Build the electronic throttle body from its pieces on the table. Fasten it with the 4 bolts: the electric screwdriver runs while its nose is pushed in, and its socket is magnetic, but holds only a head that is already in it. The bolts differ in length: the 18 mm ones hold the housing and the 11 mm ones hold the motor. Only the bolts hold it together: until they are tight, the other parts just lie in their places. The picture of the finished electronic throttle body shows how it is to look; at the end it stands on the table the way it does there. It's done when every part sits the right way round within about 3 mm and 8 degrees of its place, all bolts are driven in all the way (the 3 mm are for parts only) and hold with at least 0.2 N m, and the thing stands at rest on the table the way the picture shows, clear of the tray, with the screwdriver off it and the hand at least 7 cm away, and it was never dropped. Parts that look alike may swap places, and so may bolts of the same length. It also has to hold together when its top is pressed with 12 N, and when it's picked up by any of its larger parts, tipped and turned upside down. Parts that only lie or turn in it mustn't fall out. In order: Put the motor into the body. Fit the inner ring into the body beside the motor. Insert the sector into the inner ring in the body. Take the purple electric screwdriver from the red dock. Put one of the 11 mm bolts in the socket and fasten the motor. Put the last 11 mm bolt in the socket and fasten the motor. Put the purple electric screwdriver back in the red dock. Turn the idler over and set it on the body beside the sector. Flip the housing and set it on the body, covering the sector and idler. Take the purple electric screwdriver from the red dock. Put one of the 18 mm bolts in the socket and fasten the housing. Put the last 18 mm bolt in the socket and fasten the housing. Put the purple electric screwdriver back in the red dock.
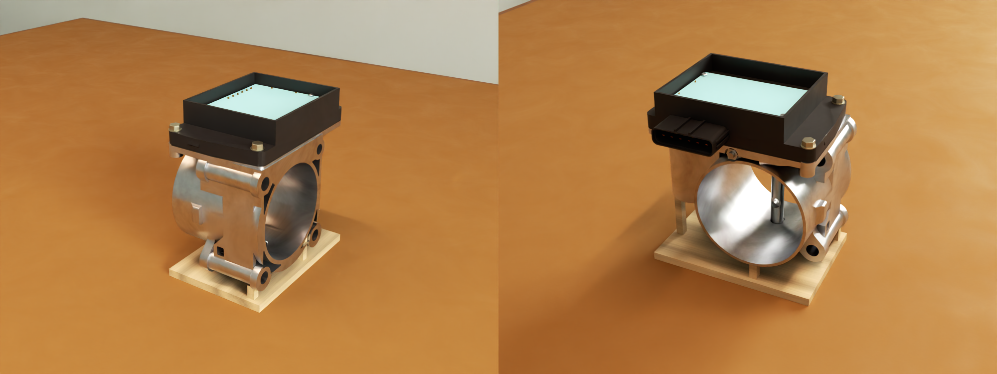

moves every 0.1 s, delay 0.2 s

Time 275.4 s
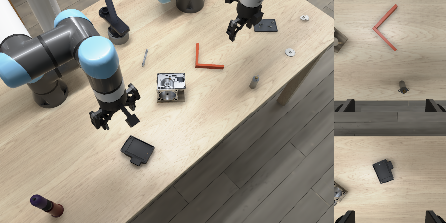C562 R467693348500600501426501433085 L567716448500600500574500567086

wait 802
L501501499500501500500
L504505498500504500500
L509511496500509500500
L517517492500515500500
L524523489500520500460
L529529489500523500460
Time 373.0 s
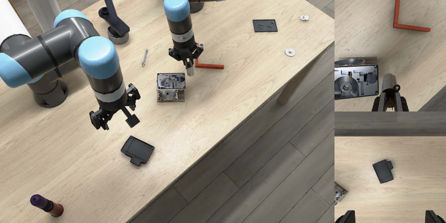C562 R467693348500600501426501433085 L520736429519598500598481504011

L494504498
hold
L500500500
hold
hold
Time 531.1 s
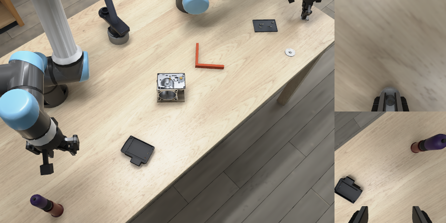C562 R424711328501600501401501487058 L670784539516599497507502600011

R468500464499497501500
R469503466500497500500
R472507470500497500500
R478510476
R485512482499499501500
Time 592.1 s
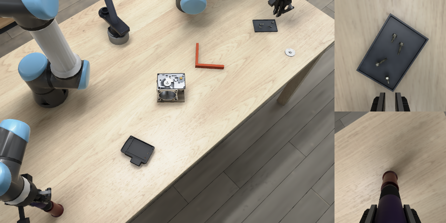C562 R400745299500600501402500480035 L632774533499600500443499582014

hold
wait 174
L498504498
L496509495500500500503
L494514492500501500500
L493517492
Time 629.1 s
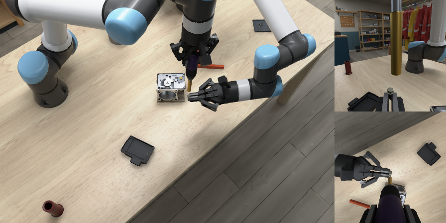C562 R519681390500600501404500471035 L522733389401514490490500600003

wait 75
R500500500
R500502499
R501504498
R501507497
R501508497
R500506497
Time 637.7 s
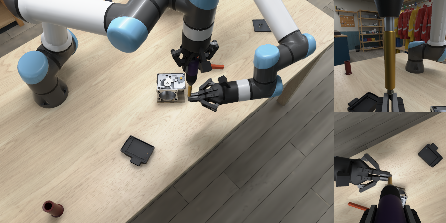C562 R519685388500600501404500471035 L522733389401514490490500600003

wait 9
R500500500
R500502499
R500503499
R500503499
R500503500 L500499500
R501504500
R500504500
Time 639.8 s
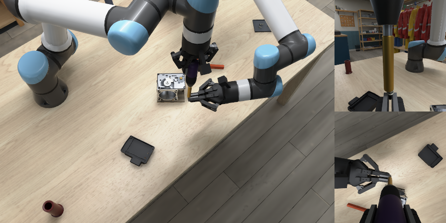C562 R519687388499600501404500471035 L522733389402515490490500600003

R500501500
R500499500
hold
hold
hold
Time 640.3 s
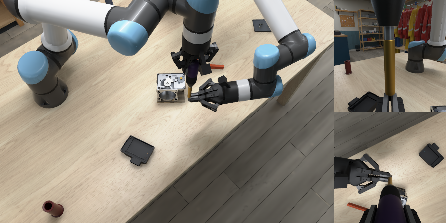C562 R519687388500600502404500471035 L522733389402514490490500600003

R500500500
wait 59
L500500500500500500514
L500500500500500500511
hold
hold
R500498500 L501500500
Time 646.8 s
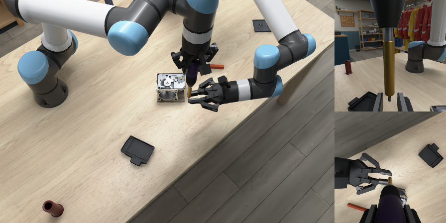C562 R519688388500600501404500471035 L522733389402514490490500600016

R500496501 L504500501
R500493504 L509500503
R498492511 L515501506500500499500
R496494519 L521503509500500497500
R495499529 L529504515501499494500
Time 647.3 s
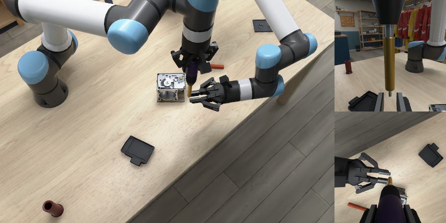C562 R519686389500600501404500471035 L524733390402514490490500600017

R495506536 L533505522503499492500
R493514537 L533506527503500489500
R492522535 L532507531503500488500
R492528535500500500500 L532506536503499487500
R493532534 L532507539504499487500
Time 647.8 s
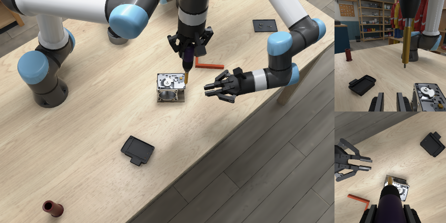C562 R517688403500600501404500471035 L537735398403524490489498599017

R495534528 L531506540504500487500
R497535523500500500500 L531506542504500487500
R497528516 L529507541503499487500
R497521510 L528509541503499487500
R498512505 L528508540503499487500
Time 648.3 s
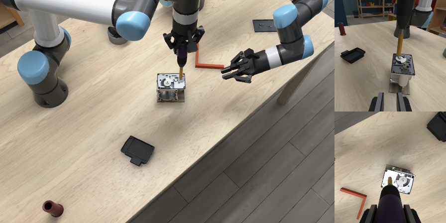C562 R513705420499600501404499471035 L555739419411545491487494599017

R499506502 L527507540504499487496
L525506541504499487500
L523506540503500487500
L523506540503500487500
L524507541503499487500
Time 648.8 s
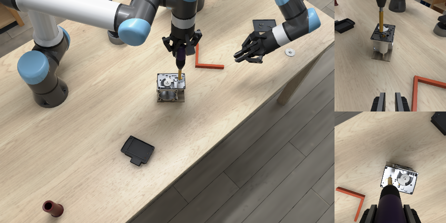C562 R512714424499600501404500471035 L571744444425566491481492598013

L524509540503499488500
L524510540503499488500
L523510541503499487500
L523510541503498487500
L523510541503498487500
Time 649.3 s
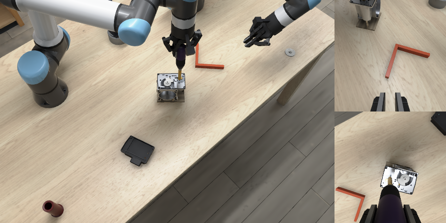C562 R512714424499600501404500471035 L584748467442581493477491597013

L523510542503499487500
L524511540503499487500
L526512539503498487500
L526514541503498487500
L525516541502498487500
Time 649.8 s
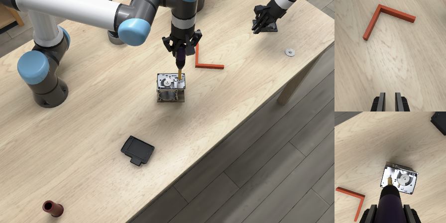C562 R512714424499600501404500471035 L595753487460592495472493596013

L522517539502498487500
L521518537503499486500
L520520534502499487500
L519522531502498488500
L515522524502498490500
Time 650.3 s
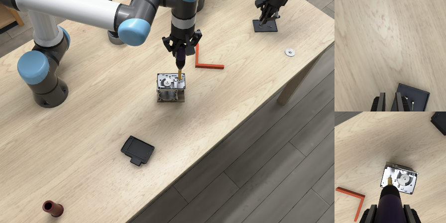C562 R512714424499600501404500471035 L609763512485599498466496594013

L511520516501499493500
L506514508501500496500
L502509503
hold
hold
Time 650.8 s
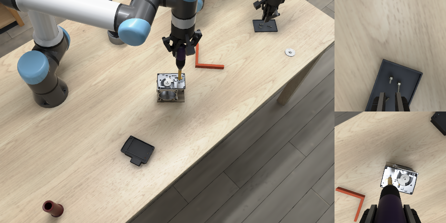C562 R512714424499600501404500471035 L616773523498600500463500593013

L500500500
hold
hold
hold
hold
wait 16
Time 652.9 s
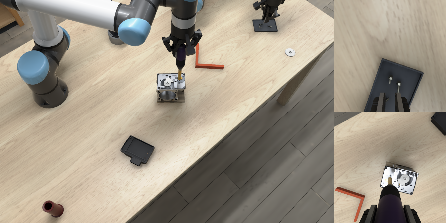C562 R512714424499600501404500471035 L617775524500600501463499593013

hold
hold
hold
hold
hold
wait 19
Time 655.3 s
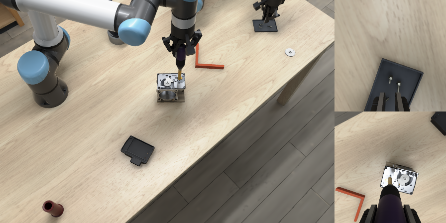C562 R512714424499600501404500471035 L617775524500600501463499593013

hold
hold
hold
hold
hold
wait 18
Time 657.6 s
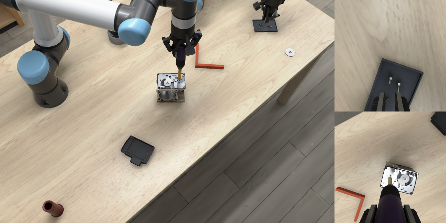C562 R512714424499600501404500471035 L617775524500600501463499593013

hold
hold
hold
hold
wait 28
R500500500
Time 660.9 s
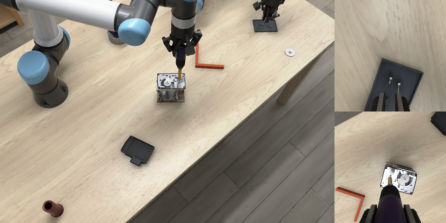C562 R512714424499600501404500471035 L617775524500600501463499593013

R500501499
R499502498
R499502497
R499502497
R500502498
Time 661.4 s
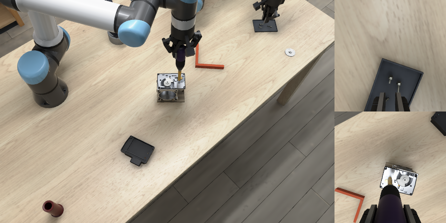C562 R512715423499600501404500471035 L617775524500600501463499593013

R500503500
R500503501
R500502501
R500499500
hold
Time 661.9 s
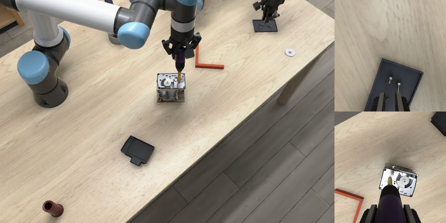C562 R512717423499600501404500471035 L617775524500600501463499593013

hold
hold
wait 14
R500500499
R501500499
R501500500
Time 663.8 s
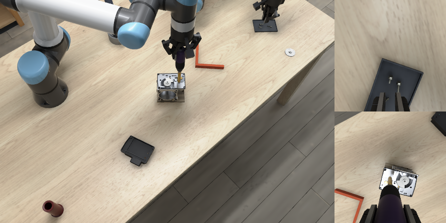C562 R512717423499600501404500471035 L617775524500600501463499593013

hold
R500500501
R500500501
R500500502
R499500501
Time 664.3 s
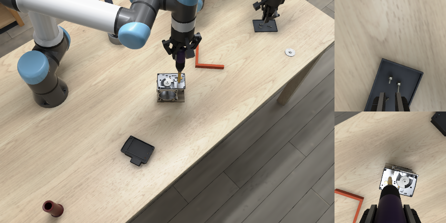C562 R512717423499600501404499471035 L617775524500600501463499593013

R498500500
hold
R499499499
R500499498
R501499499
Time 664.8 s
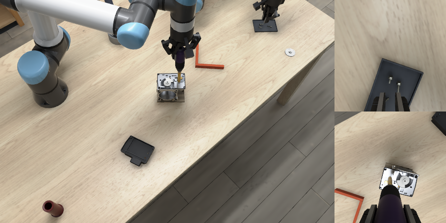C562 R511717423500600501404500471035 L617775524500600501463499593013

R502499499499500501500
hold
R501499499
R501498500
R501499500
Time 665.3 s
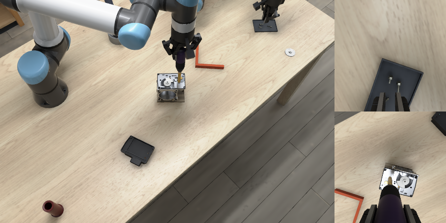C562 R512717423499600501404499471035 L617775524500600501463499593013

R500500501
R500501501
R500501501
R500501500499500499500
hold
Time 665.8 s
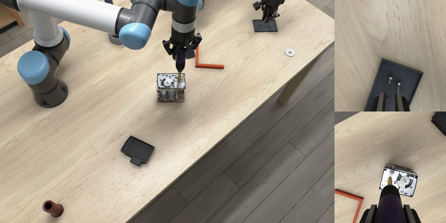C562 R512717423499600501404499471035 L617775524500600501463499593013

hold
hold
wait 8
R501500500
R501502500
R500503500
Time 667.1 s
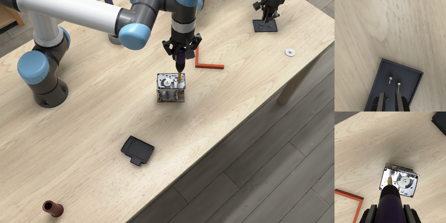C562 R512718423499600501404499471035 L617775524500600501463499593013

R500503500
hold
R500503500
R500503500
hold
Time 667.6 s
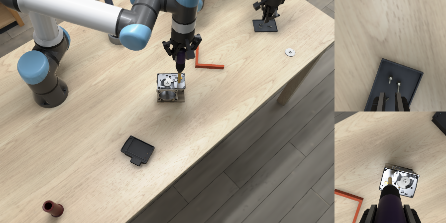C562 R512719423499600500404499471035 L617775524500600501463499593013

R500503499
R500504499
hold
hold
hold
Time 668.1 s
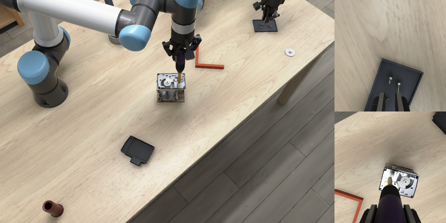C562 R512719423499600501404499471035 L617775524500600501463499593013

hold
hold
hold
hold
R500504499
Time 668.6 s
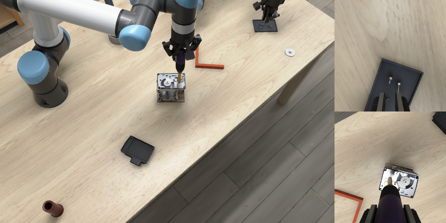C562 R512719423499600501404499471035 L617775524500600501463499593013

hold
hold
R500503500
hold
hold
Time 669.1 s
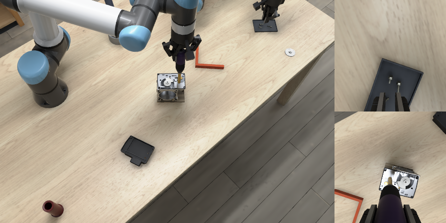C562 R512719423499600501404499471035 L617775524500600501463499593013

hold
hold
hold
hold
R500504499
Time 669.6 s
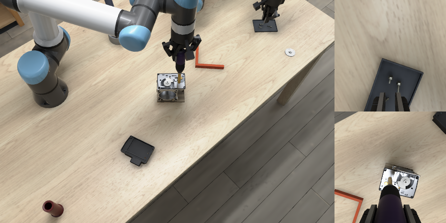C562 R512719423499600501404499471035 L617775524500600501463499593013

hold
hold
R500503499
R500504499
hold
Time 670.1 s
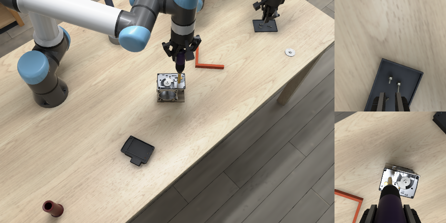C562 R512720423499600501404500471035 L617775524500600501463499593013

hold
hold
hold
R500503500
hold
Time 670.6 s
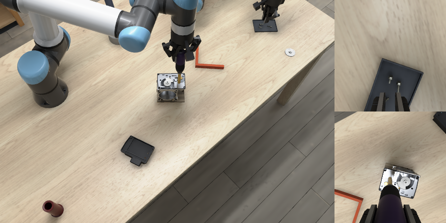C562 R512720423499600501404500471035 L617775524500600501463499593013

hold
hold
hold
hold
hold
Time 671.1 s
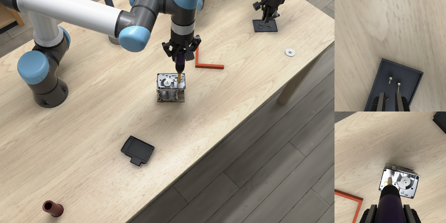C562 R512720423499600501404500471035 L617775524500600501463499593013

hold
hold
hold
hold
hold
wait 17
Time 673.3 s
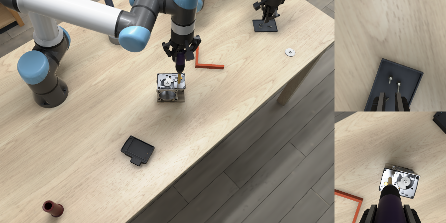C562 R512720423499600501404500471035 L617775524500600501463499593013

hold
hold
hold
hold
hold
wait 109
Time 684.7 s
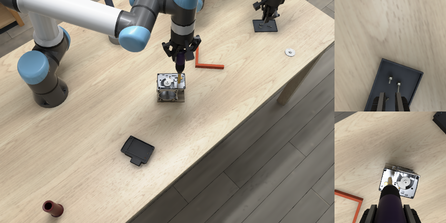C562 R512720423499600501404500471035 L617775524500600501463499593013

hold
hold
hold
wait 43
R500501500 L497503500498501502500
R500497500 L493508499496501504500
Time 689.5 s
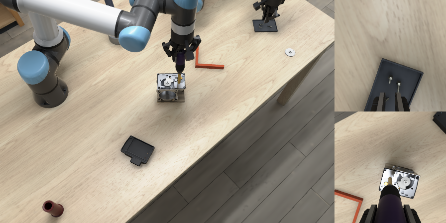C562 R512720423499600501404500471035 L617775524500600501463499593013

R500493500 L490513497495501505500
R500490501 L490517496494502506500
R500485501 L493515497
R499484501 L497512499
R500487500 L499508499
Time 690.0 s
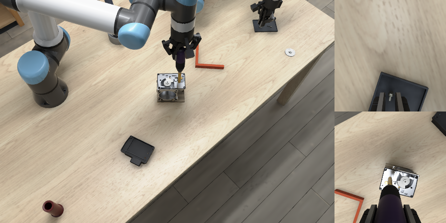C562 R512717423500600500404500471035 L613781522491599493465504594013

R500492499 L500506500
R500496499 L500503500
hold
hold
L500500500499500500493
